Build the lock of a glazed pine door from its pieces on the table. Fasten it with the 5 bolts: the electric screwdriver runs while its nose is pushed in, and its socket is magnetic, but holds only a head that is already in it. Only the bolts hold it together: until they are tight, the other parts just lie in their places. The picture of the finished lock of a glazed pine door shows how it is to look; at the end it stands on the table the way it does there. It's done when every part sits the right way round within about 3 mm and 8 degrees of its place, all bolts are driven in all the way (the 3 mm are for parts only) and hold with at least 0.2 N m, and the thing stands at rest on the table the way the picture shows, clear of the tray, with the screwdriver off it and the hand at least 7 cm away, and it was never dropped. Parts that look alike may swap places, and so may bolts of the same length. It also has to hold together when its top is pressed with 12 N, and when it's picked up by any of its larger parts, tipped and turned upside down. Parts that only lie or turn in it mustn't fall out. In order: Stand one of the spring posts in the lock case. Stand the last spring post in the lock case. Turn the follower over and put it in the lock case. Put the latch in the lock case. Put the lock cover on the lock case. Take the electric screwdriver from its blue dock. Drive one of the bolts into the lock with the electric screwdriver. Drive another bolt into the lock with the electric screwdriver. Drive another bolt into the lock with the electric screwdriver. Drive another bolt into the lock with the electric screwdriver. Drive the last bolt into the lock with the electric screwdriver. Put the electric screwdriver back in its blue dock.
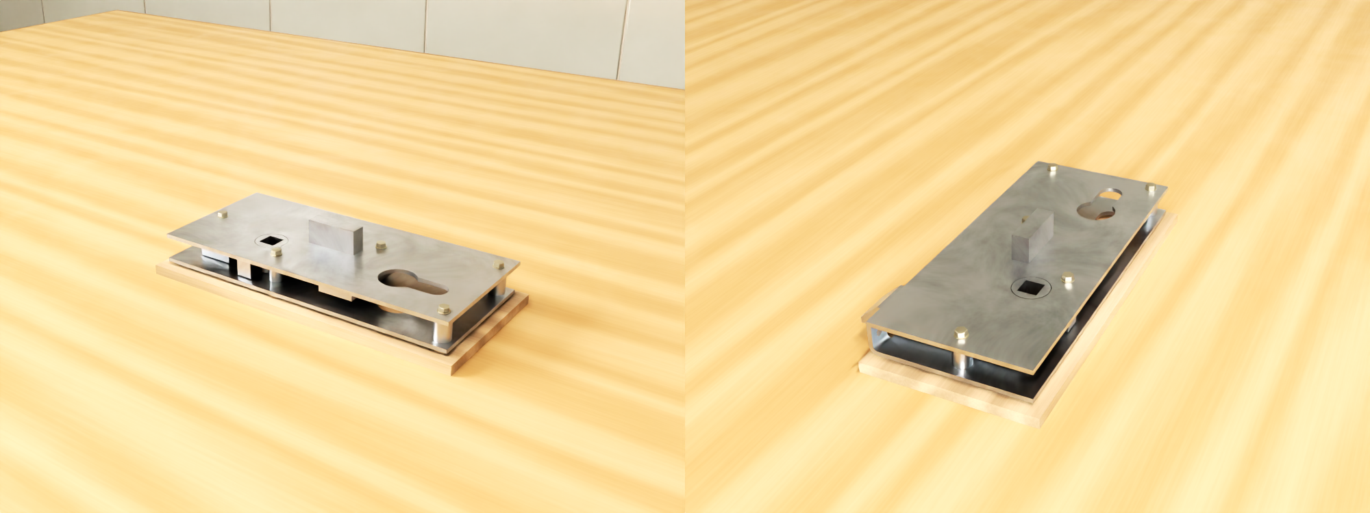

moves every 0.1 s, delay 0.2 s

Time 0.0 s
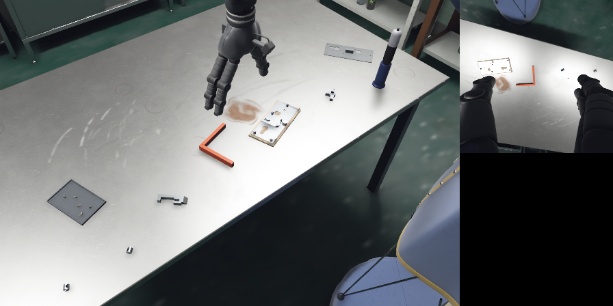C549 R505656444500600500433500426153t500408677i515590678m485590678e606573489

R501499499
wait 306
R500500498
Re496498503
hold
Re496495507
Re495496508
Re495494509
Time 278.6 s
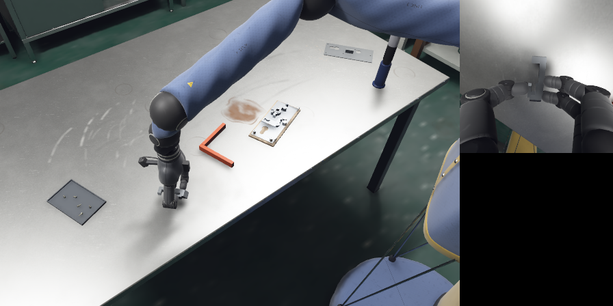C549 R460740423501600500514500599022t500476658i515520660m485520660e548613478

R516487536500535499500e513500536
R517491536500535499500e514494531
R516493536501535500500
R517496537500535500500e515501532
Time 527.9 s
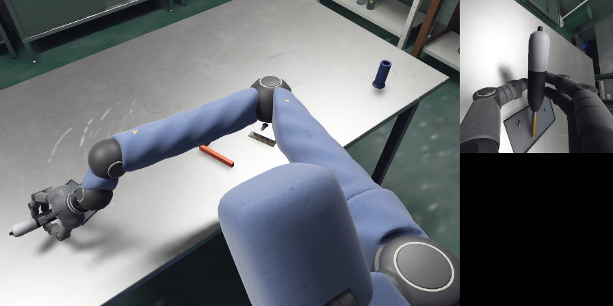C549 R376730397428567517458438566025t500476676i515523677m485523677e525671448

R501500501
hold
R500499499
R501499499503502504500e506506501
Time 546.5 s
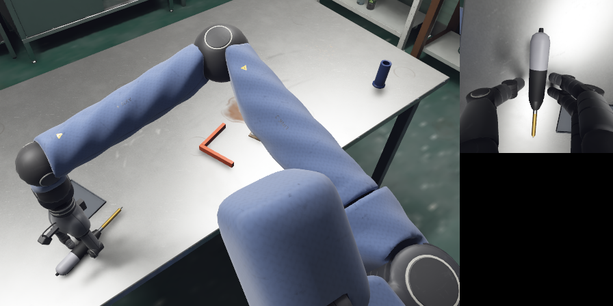C549 R402740382499600498416501554045t500466676i515533678m485532678e495622429

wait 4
R500499499501500500500
R499497499503500498500
R498495499506500496500e483483483
R498496499505500497500
hold
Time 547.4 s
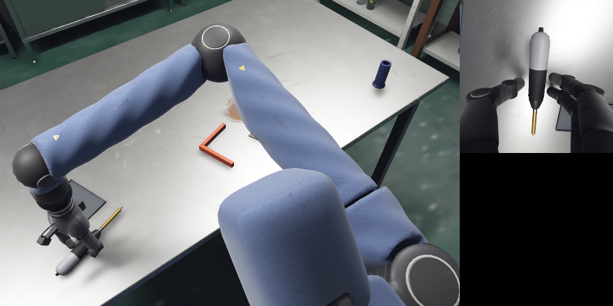C549 R402740382500600499416501554044t500466676i515533678m485532678e494621428

hold
Re498498498
hold
R500499498501500500500
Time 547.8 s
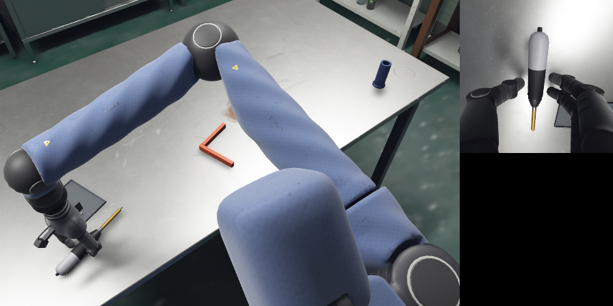C549 R401739382503600504416500554044t500466676i515533678m485532678e490617424

hold
hold
R500501499
R500502499
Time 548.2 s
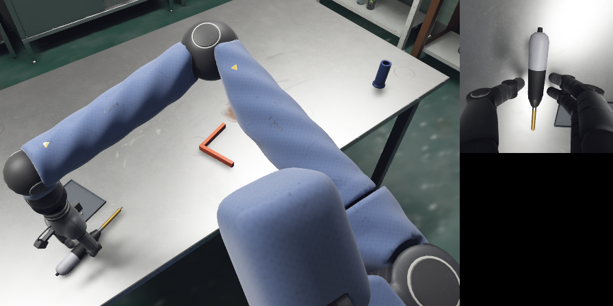C549 R401739382503600505416500554044t500466676i515533678m485532678e490616424

R500502499
R500501499
R500501499
R500501499
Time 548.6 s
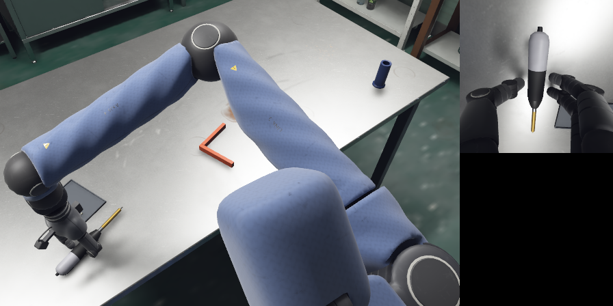C549 R401740382503600504416500554044t500466676i515533678m485532678e490617424

R500501499
R500501499
R500499499i500500501
hold
hold
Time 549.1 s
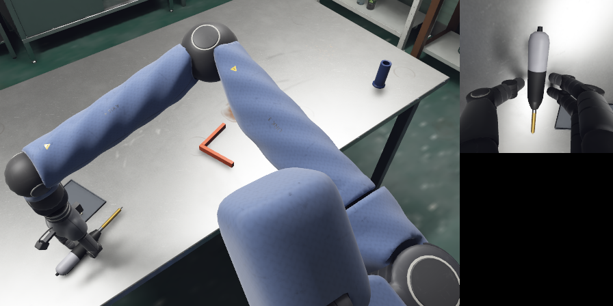C549 R401741382503600505416500554044t500466676i515532677m485532678e490617424

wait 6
R500499499i500501500
hold
hold
R500498499t500504500i500495500m500495500
hold
R500499499t500504500i500495500m500495500
Rt500504500i500495500m500495500
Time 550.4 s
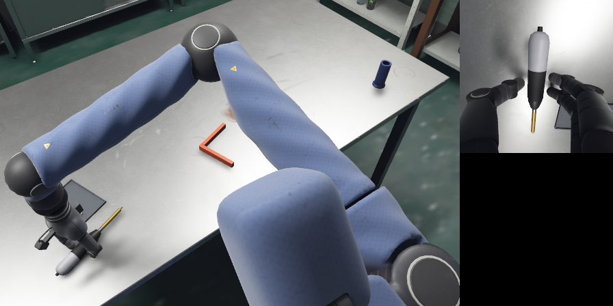C549 R401740382503600504416500554043t500467676i515532678m485531678e490617424

Rt500504500i500495500m500495500
Rt500504500i500495500m500495500
Rt500504499i500497499m500497499
Rt500515495i500488496m500488496
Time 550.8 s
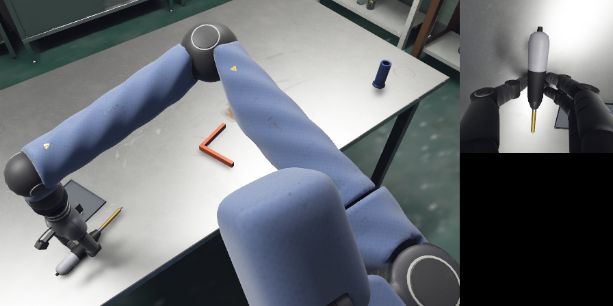C549 R401740382503600504416500554032t500472676i515526678m485525678e490617424

Rt500526489i500480492m500480492
Rt500529487i500477491m500477491
Rt500529487i500476491m500476491
Rt500528488
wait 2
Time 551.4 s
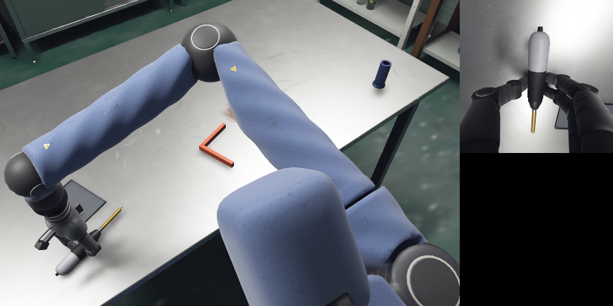C549 R401741382503600505416500554027t500475675i515524678m485524678e490617424

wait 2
R500497499
R500489499
R500481499
R501483499
R501492499
hold
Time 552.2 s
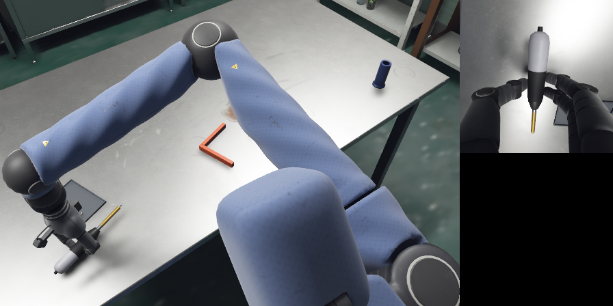C549 R401737382503600505416500554027t500475675i515524678m485524678e490615424

hold
hold
hold
hold
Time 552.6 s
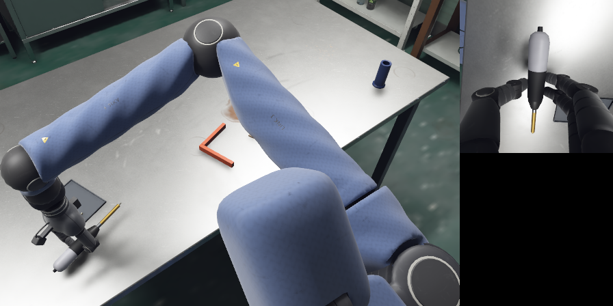C549 R401735382503600504416500554027t500475675i515524678m485524678e491614424

hold
hold
hold
hold
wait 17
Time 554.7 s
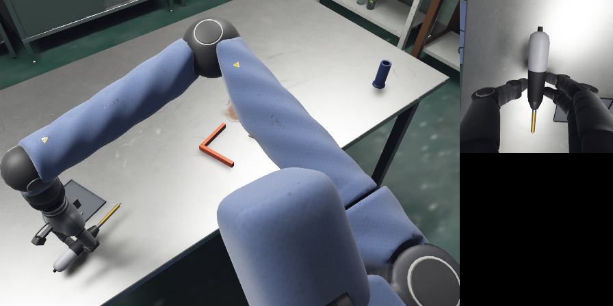C549 R401735382503600504416500554027t500475675i515524678m485524678e491614424

hold
hold
hold
hold
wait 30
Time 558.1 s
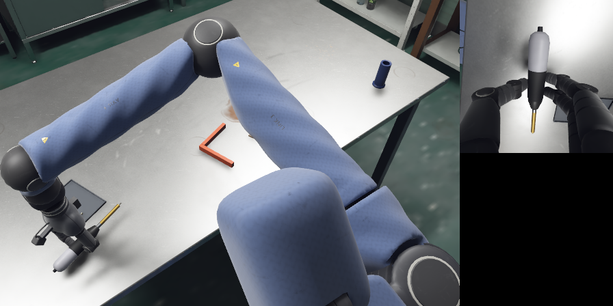C549 R401735382503600504416500554027t500475675i515524678m485524678e491614424

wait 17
R502495500
R507489505498501502500
R512481510497501504500
R518475515496502505500
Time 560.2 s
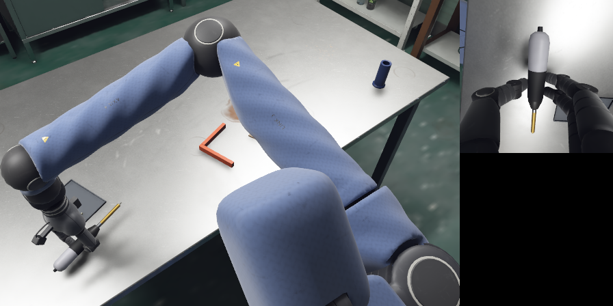C549 R402734382503600504416500554027t500475675i515524678m485524678e491614424

R522470517495502506500e547491525
R524467520494502507500
R526464522494502507500
R527463523494502507500e561495523
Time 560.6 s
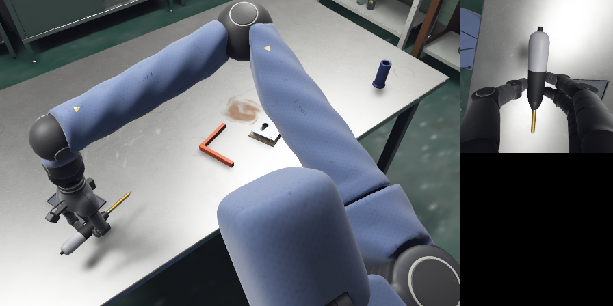C549 R408726388496600499417497556027t500475675i515524678m485524678e507611433

R526463523493502507500
R526464523493502507500
R527465524493502507500e562501515
R528467524493502507500
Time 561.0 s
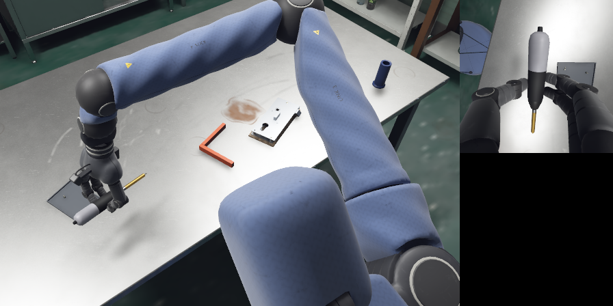C549 R419711398484598490420493559027t500475675i515524678m485524678e533608444

R530471525493502508500
R533479527492502509500e570519510
R535486530491502509500
R536490531490502510500t500527489e573530505
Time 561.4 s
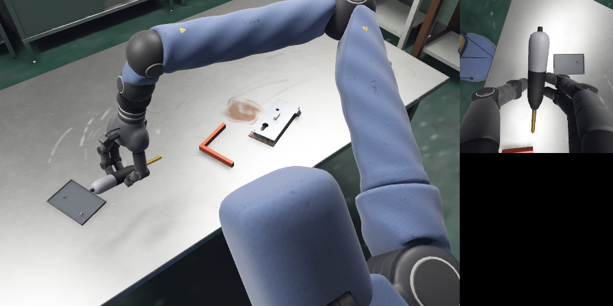C549 R431697409473594481422490562027t500475675i515524678m485524678e561610450

R538493532490503510500
R538494532490503510500e570532497
R537495532490502510500
R536495532490502510500t500528488
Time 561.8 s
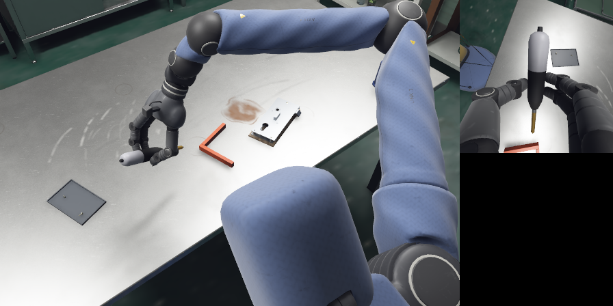C549 R449693424457584468427488567027t500474676i515523678m485523678e593621452

R537497532490502509500e555529487
R537499532489502509500
R536500531489502510500e546526485
R537501532490502510500
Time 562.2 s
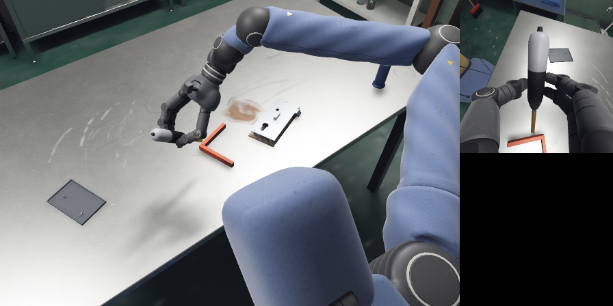C549 R463691437446573459431488571027t500474676i515523678m485523677e619634448

R537502532490501510500
R536503531489501509500
R536502532489502509500
R536503531490502509500e524517487
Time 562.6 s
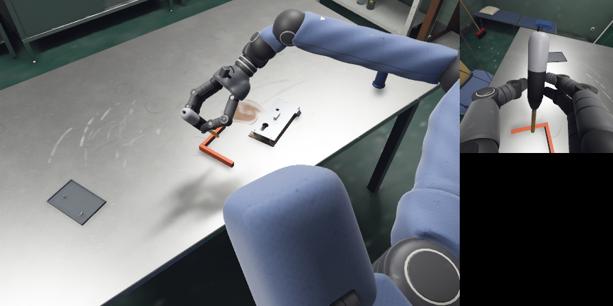C549 R480692453434555449434490575027t500474676i515523678m485523677e637645442

R536503531490501509500
R536503532489501510500
R535504532489501509500
R535504530489500509500
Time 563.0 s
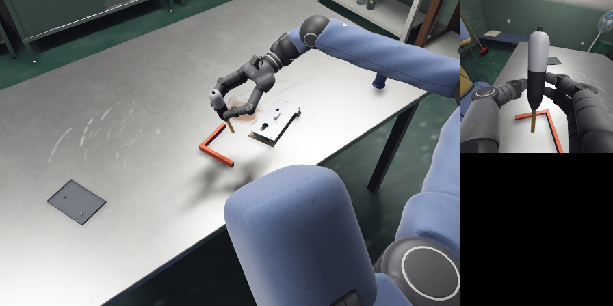C549 R496693467426537444437493578027t500474676i515523678m485523677e647652436

R533503528490500509500
R530504525491501508500
R526503522492501507500
R522502519493500506500
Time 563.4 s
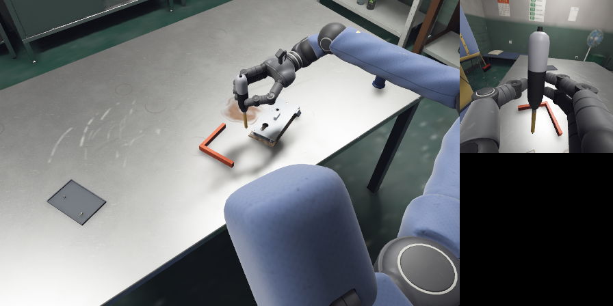C549 R510695479422520440438497579027t500474676i515523678m485523677e651660434

R516503514495500504500
R508507507497500502500
R502508502
R499504499
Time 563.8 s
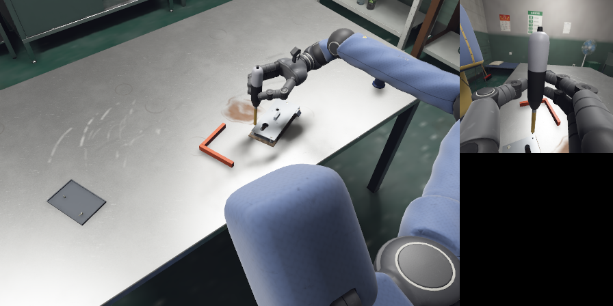C549 R520697488421507439439500579027t500474676i515523678m485523677e651665434

hold
R499497498500500500500
hold
hold
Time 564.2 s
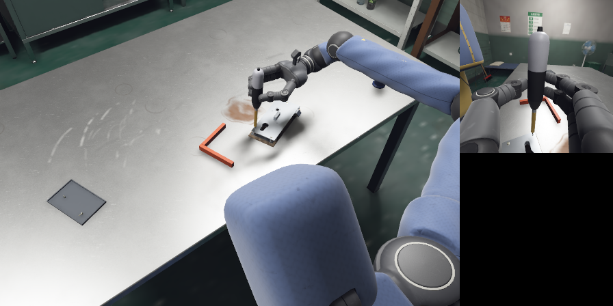C549 R521700489421506439439500579027t500474676i515523678m485523677e650666434

hold
R499498498
hold
hold
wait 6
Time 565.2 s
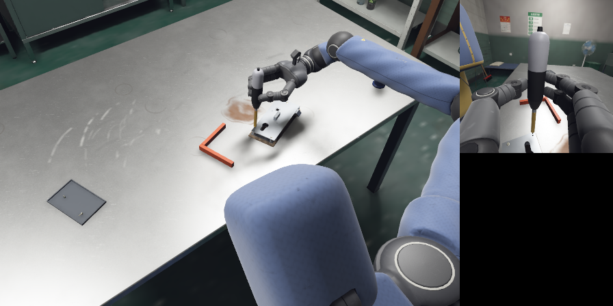C549 R521700489421506439439500579027t500474676i515523678m485523677e650666434

hold
hold
hold
hold
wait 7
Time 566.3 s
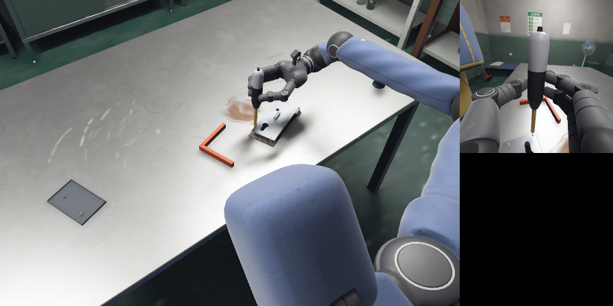C549 R521700489421506439439500579027t500474676i515523678m485523677e650666434

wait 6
R499499498
R499501498
R499502498
R499502499
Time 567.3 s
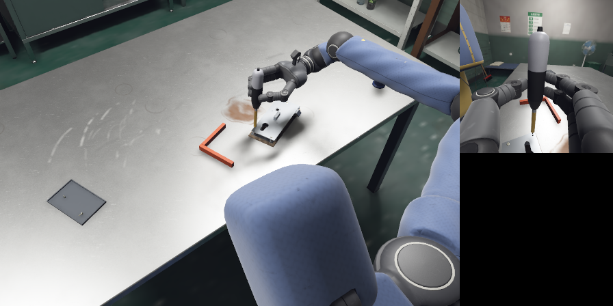C549 R520700489421506439439500579027t500474676i515523678m485523677e650666434

R499502499
R500501498e500501500
R500500498
R500499498
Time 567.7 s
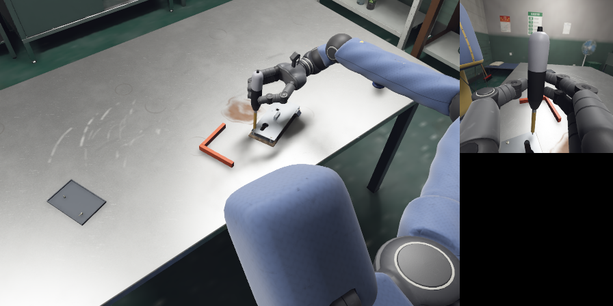C549 R520702489421506439439500579027t500474676i515523678m485523677e650666434

R499500499
hold
R499500498
R500500498
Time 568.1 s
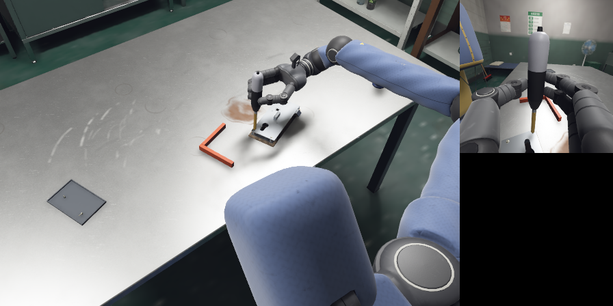C549 R520703489421506439439500579027t500474676i515523678m485523677e650666434

R500500498
R499498498
R499498499
hold
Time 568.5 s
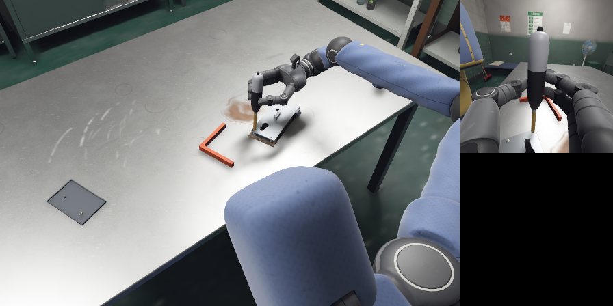C549 R520703489421506439439500579027t500474676i515523678m485523677e650667434

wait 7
R500499498
R500501498
R499502498
R498502498
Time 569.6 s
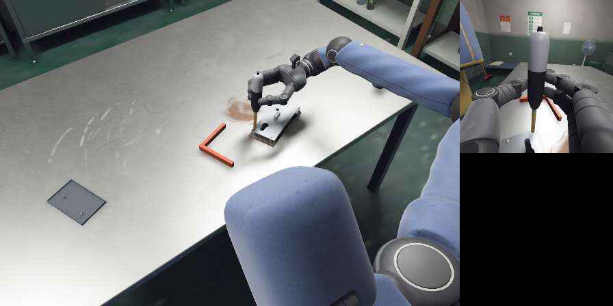C549 R520703489421506439439500579027t500474676i515523678m485523677e650667434

hold
R500501498
R501501498
R502501499
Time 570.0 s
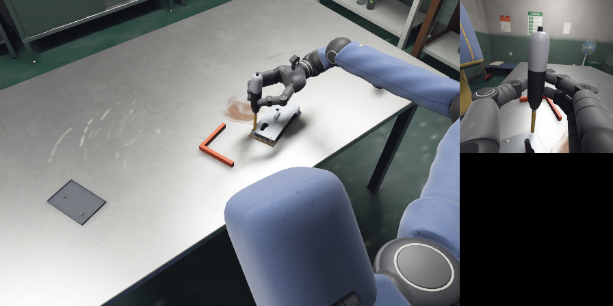C549 R520704489421506439439500579027t500474676i515523678m485523677e650667434

R501501500
R499501501
R497501500
hold
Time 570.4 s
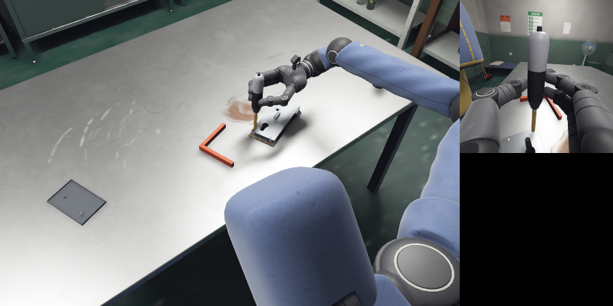C549 R521704489421506439439500579027t500474676i515523678m485523677e650667434

R499501498
R500500498500500500500
hold
hold
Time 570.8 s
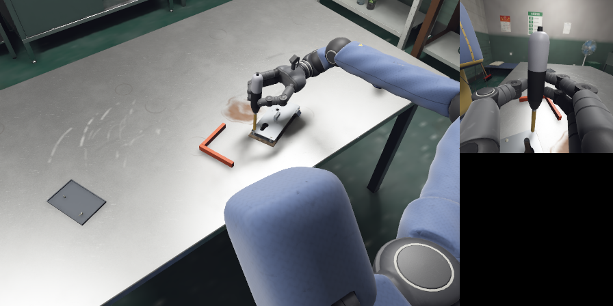C549 R520704489421506439439500579027t500474676i515523678m485523677e650667434

hold
hold
R500501498
hold
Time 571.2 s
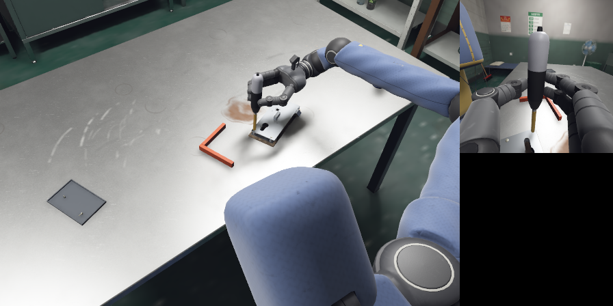C549 R520704489421505439439500579027t500474676i515523678m485523677e650667434

hold
hold
hold
hold
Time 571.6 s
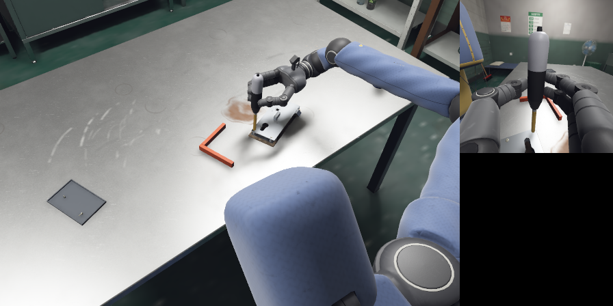C549 R520704489421505439439500579027t500474676i515523678m485523677e650667434

hold
hold
hold
R500501499
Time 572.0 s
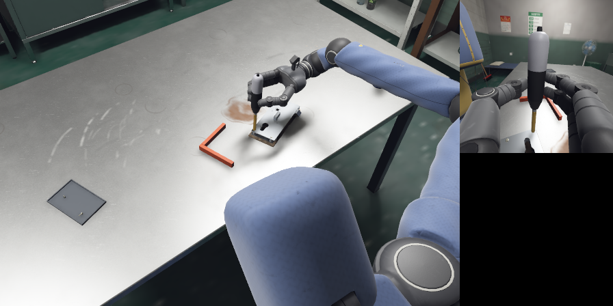C549 R520704489421505439439500579027t500474676i515523678m485523677e650667434

hold
hold
hold
hold
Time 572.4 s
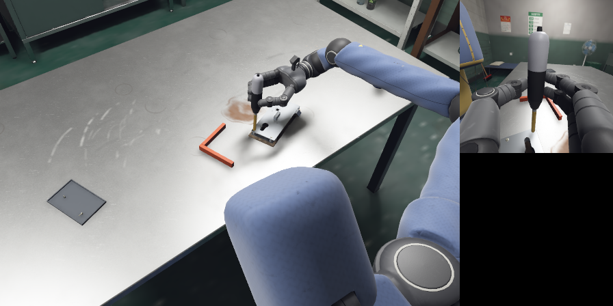C549 R520705489421505439439500579027t500474676i515523678m485523677e650667434

hold
R499501499
hold
hold
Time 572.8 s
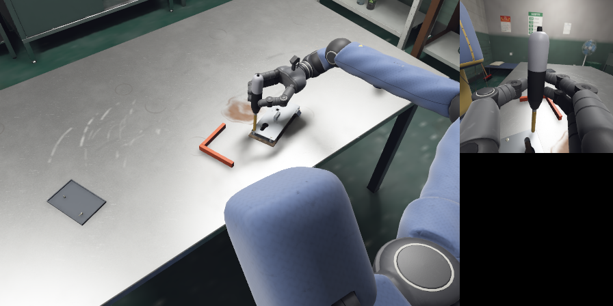C549 R520705489421505439439500579027t500474676i515523678m485523677e650667434

hold
hold
hold
hold
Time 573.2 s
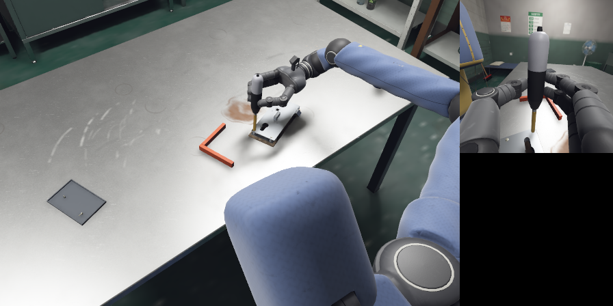C549 R520705489421505439439500579027t500474676i515523678m485523677e649667434

Rt500525490i500474489m500474489
R500501499t500524491m500472488
Rm500475490
Rt500527489i500476490
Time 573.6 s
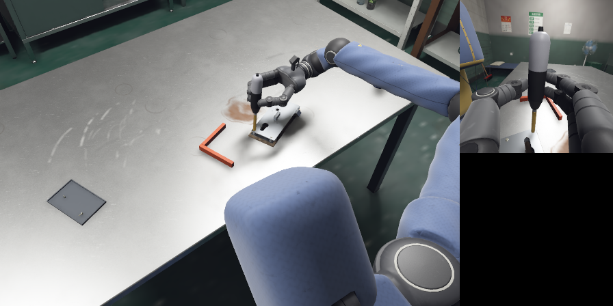C549 R520705489421505439439500579027t500475675i515524678m485524678e649667435

hold
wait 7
R499496499
R499484499
R499477499
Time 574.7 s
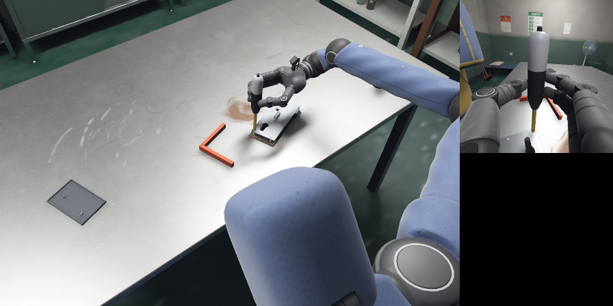C549 R520705489421505439439500579027t500474676i515523678m485523678e650667434

R500475498
R500482497
hold
hold
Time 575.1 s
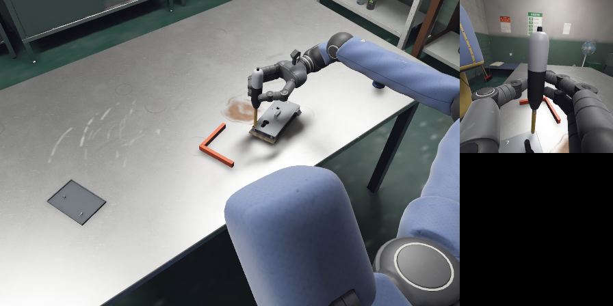C549 R520698489421506439439500579027t500474676i515523678m485523678e651666434

hold
hold
R499497498
Ri500477491
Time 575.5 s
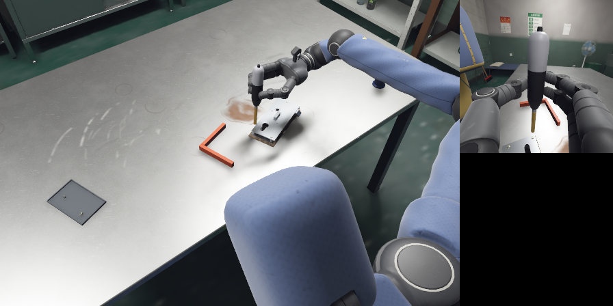C549 R520697489421506439439500579027t500474676i515523678m485523678e651665434

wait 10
Rm500476490
hold
hold
hold
hold
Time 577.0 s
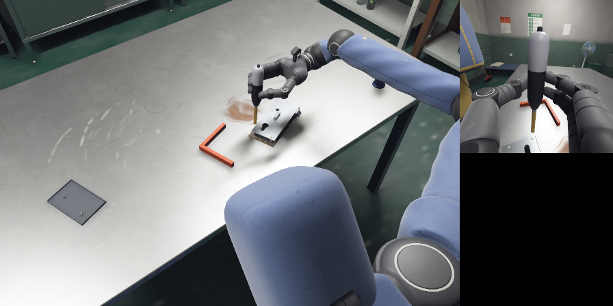C549 R520697489421505439439500579027t500474676i515523678m485523677e651665434

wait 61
R498498498
R493499493502499500500
R485501487505498500500
R477502482508497499500
R472503477511496499500
R467504474512495499500
